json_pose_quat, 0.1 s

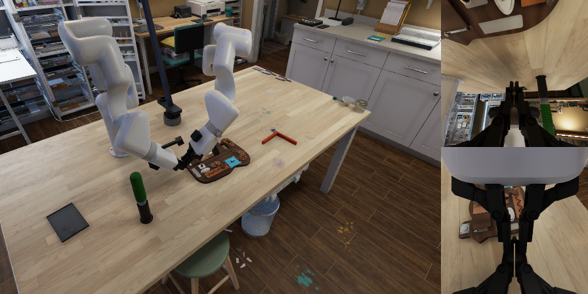R 430 -234 106, 21 68 -71, 96 -30 0, 2. L 441 -200 131, -21 -67 -71, 96 -29 0, 11. Camera 1099 -630 826, -57 53 -63, 66 75 2
{"right": {"position": [0.430, -0.234, 0.106], "rotation": [0.227, -0.743, -0.548, -0.309], "gripper": 0.002}, "left": {"position": [0.441, -0.200, 0.131], "rotation": [0.226, 0.743, 0.550, -0.307], "gripper": 0.011}}

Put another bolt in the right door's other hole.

{"right": {"gripper": 0.000}, "left": {"position": [0.441, -0.201, 0.130]}}
